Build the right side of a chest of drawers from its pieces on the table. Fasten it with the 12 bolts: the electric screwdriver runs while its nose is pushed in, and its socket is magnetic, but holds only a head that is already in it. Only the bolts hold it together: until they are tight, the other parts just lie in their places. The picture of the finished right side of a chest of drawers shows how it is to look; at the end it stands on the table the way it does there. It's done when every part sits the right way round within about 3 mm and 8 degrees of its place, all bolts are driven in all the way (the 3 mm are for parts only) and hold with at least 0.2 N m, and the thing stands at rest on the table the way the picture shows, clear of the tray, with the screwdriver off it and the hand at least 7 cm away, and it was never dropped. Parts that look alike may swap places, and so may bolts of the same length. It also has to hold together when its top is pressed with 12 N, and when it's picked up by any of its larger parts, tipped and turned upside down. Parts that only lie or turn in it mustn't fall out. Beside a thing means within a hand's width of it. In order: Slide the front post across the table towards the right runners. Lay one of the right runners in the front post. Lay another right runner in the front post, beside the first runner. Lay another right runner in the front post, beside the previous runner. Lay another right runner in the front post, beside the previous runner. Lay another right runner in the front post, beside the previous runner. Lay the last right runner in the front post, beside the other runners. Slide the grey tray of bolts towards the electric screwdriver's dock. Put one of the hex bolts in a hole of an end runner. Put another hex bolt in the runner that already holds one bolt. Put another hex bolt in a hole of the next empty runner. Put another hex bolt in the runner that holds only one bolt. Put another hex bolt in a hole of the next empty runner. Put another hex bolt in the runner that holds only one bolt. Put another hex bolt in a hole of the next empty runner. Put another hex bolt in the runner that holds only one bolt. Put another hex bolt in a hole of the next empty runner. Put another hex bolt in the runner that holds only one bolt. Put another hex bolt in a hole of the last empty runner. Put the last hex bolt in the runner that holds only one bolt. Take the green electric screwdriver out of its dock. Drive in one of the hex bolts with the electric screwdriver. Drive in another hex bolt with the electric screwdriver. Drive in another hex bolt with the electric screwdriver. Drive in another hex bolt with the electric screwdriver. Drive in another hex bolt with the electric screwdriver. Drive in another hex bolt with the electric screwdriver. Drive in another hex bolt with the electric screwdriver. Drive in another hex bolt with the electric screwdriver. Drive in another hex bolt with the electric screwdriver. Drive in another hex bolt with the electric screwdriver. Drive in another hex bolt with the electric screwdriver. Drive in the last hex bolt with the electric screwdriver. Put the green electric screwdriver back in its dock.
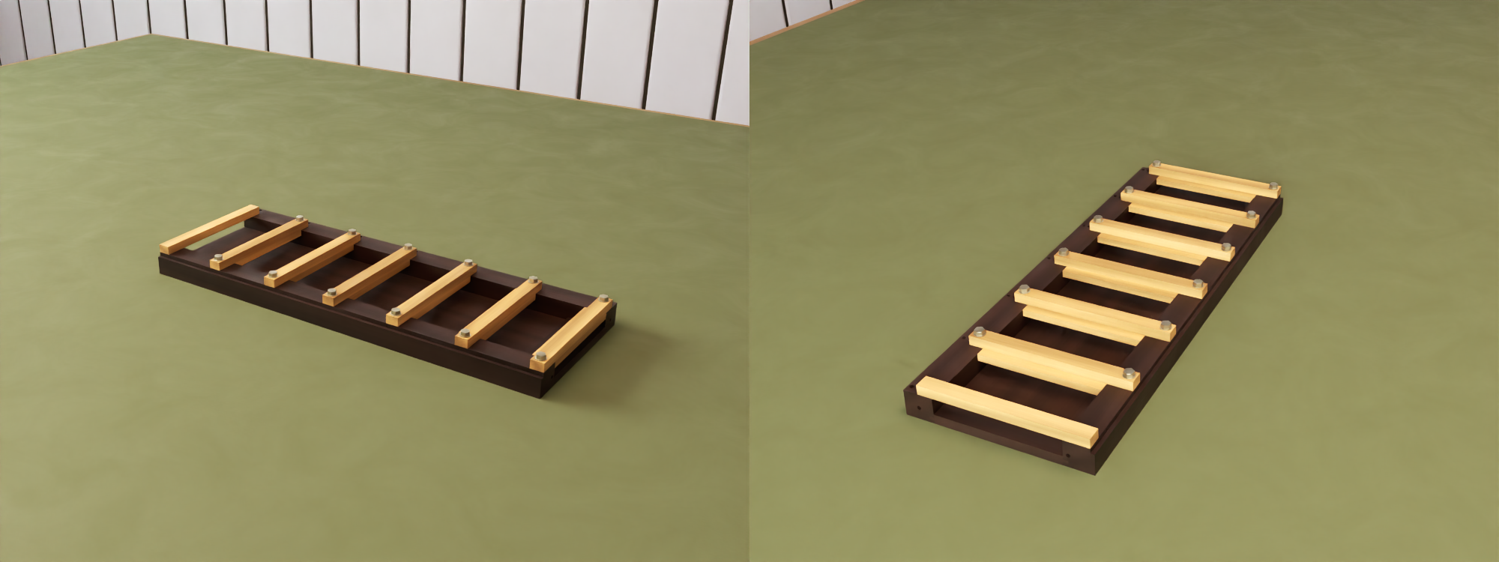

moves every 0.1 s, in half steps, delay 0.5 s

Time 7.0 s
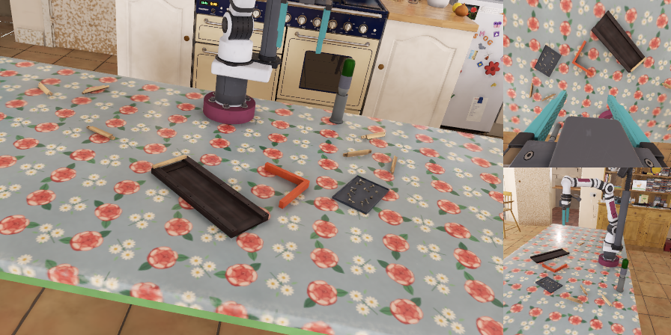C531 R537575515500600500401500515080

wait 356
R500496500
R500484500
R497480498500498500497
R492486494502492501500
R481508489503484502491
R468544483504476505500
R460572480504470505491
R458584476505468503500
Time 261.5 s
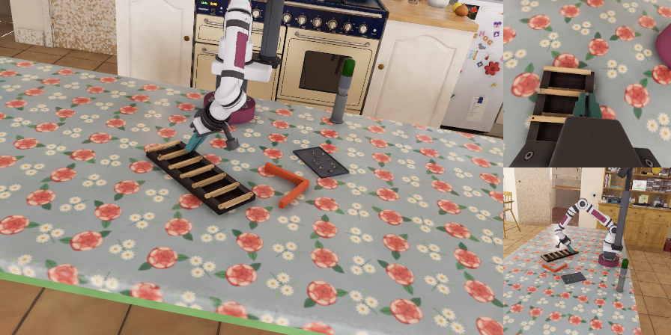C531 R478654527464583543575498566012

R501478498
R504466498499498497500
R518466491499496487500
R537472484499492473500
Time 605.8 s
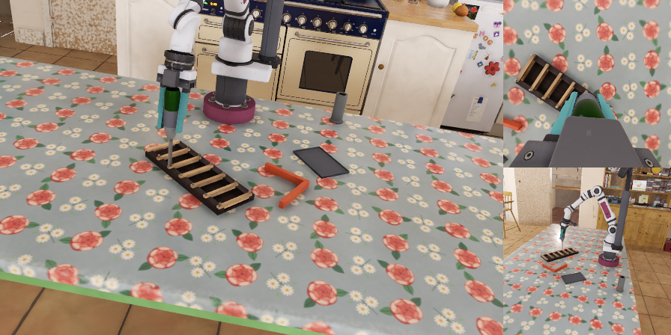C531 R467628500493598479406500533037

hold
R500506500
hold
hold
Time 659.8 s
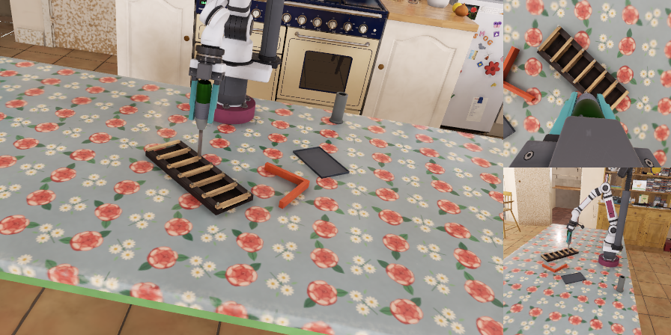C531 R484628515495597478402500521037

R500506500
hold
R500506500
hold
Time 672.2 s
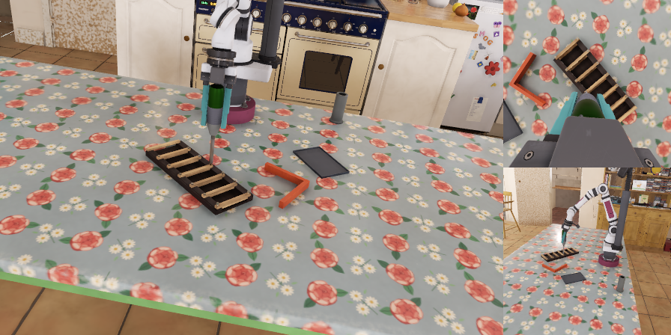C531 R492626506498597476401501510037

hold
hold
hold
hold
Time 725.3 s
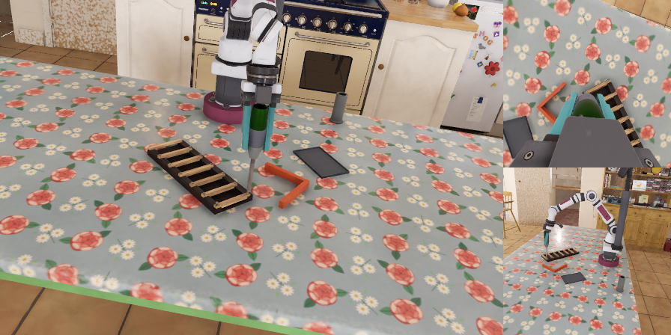C531 R517623476502597477401500489037

R500502500
R501502498
R501502498
R500502500
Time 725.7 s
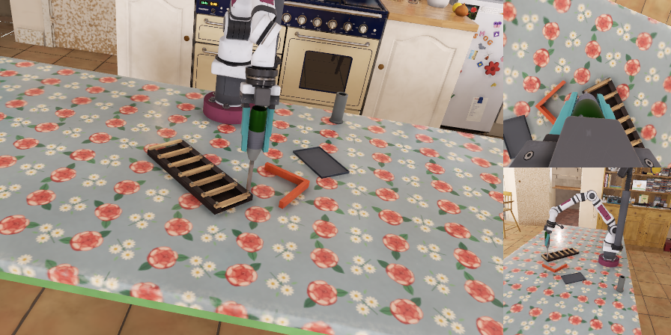C531 R517624477502597477401500489037

hold
R500502500
hold
R500504500
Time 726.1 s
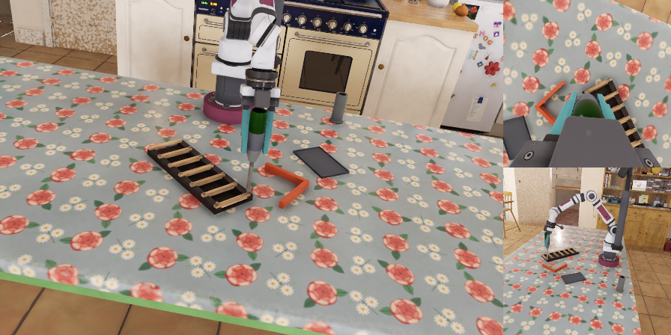C531 R517625477502597477401500489037

hold
R500504500
R500506500
hold
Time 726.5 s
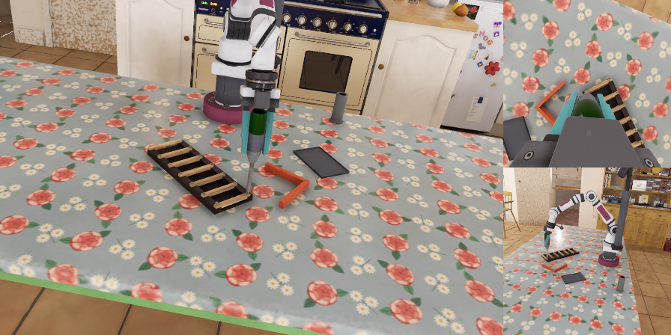C531 R517626477502597477401500489037

R500506500
hold
hold
hold
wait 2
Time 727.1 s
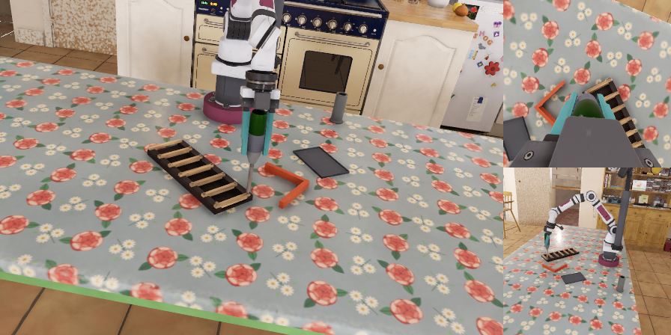C531 R517626477502597477401500489037

hold
hold
hold
hold
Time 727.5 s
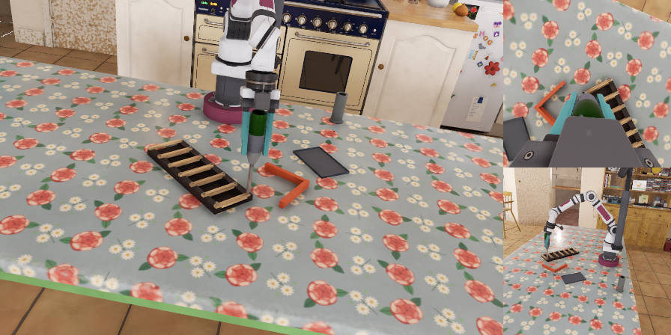C531 R517626477502597477401500489037

hold
hold
hold
hold
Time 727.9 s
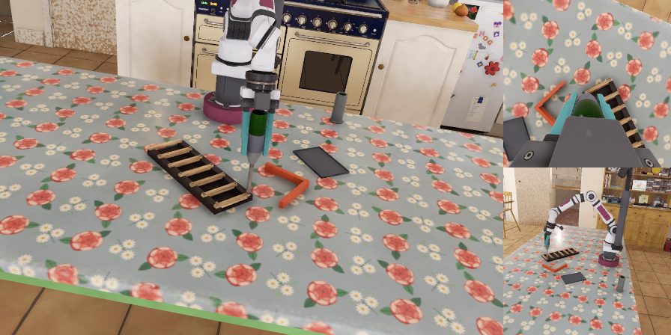C531 R517626477502597477401500489037

hold
hold
hold
R500504500
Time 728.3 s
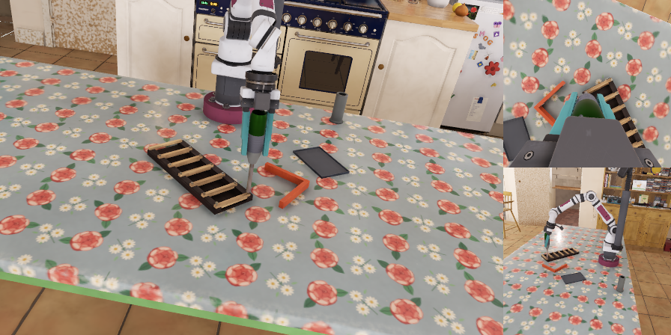C531 R517626477502597477401500489037

hold
hold
hold
hold
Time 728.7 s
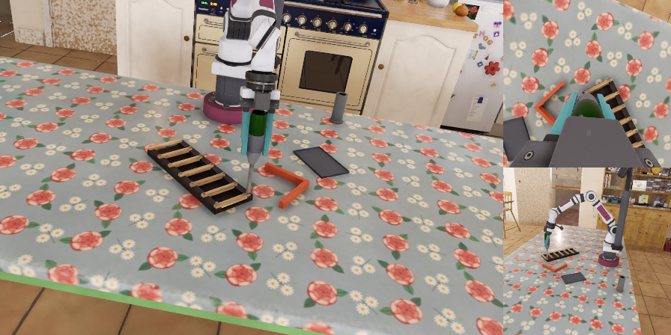C531 R517626477502597477401500489037

R500504500
R500508500
R500514500
R500516500
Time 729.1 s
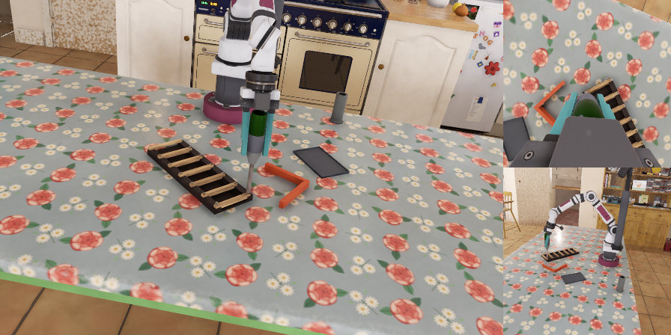C531 R517626477502597477401500489037

R500516500
R500518500
R500520500
hold
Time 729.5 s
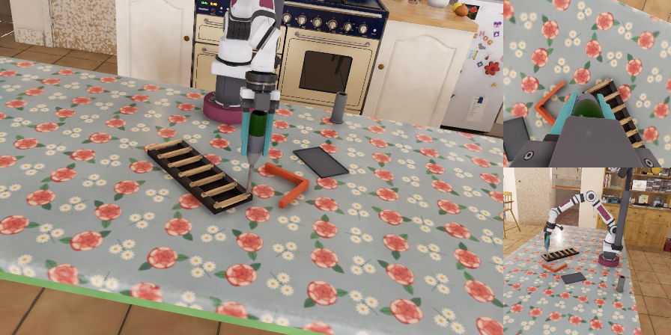C531 R517627477502597477401500489037

hold
R500520500
hold
R500522500
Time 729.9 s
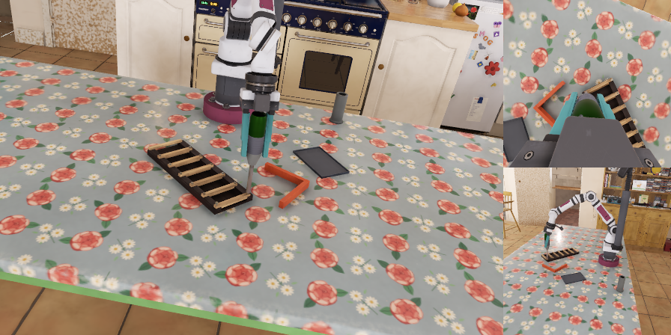C531 R517627477502597478401500489037

hold
hold
hold
hold
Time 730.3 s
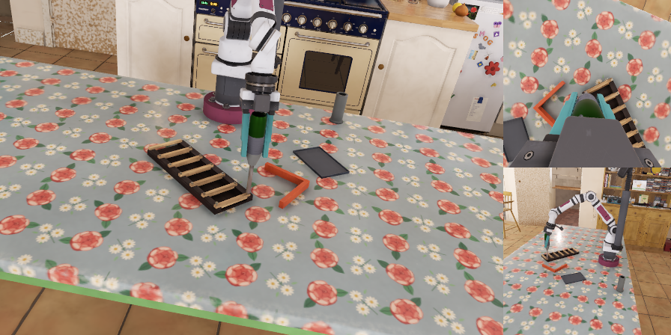C531 R517627477502597478401500489037

hold
hold
hold
hold
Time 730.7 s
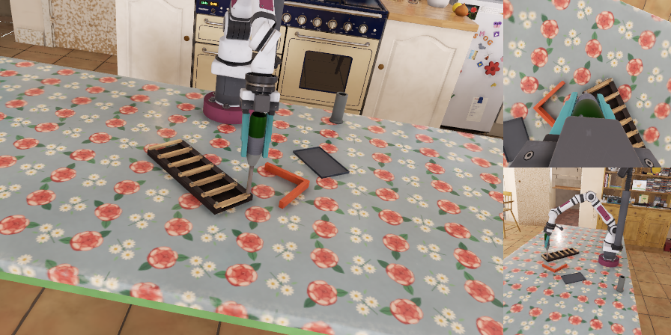C531 R517627477502597478401500489037

hold
hold
R500522500
hold
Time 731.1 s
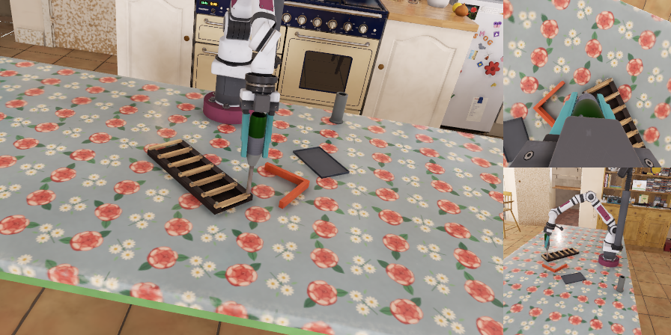C531 R517628477502597478401500489037

hold
hold
hold
hold
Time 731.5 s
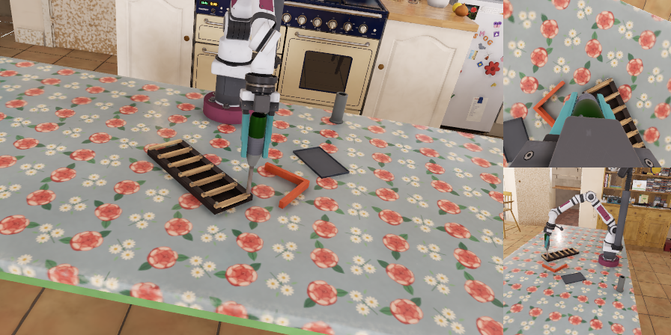C531 R517628477502597478401500489037

hold
hold
R499522502
hold
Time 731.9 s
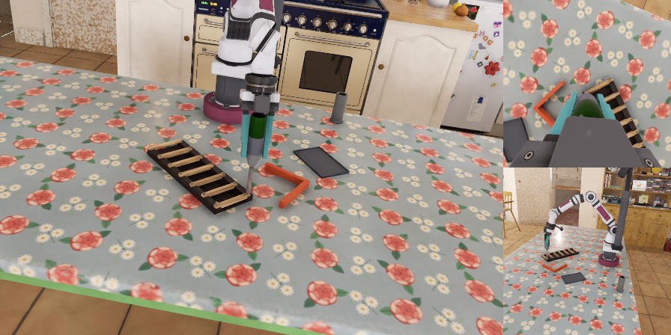C531 R517628477502597478401500489037

hold
hold
hold
hold
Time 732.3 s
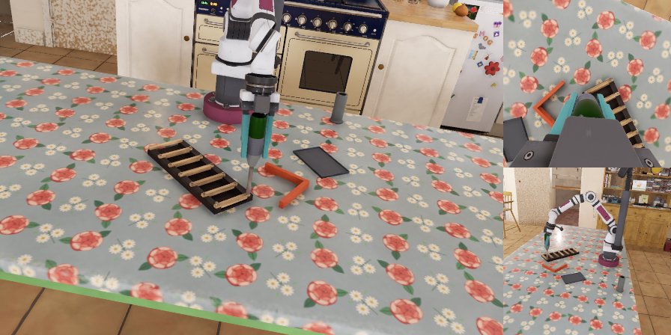C531 R517628477503597478401500488037

hold
hold
hold
hold
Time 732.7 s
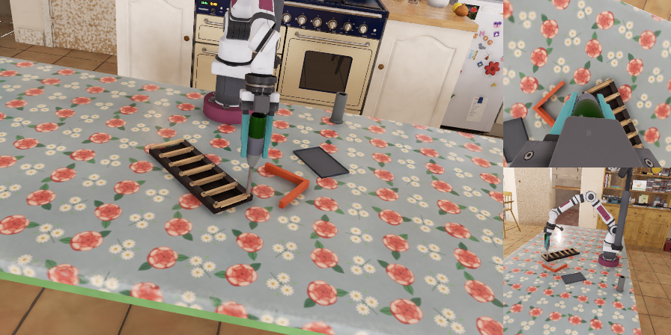C531 R517628477503597477401500489037

hold
hold
hold
hold
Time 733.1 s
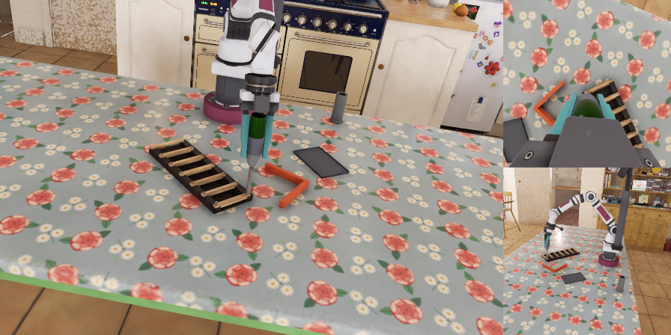C531 R517628477503597477401500489037

hold
hold
R502518501
R502512501
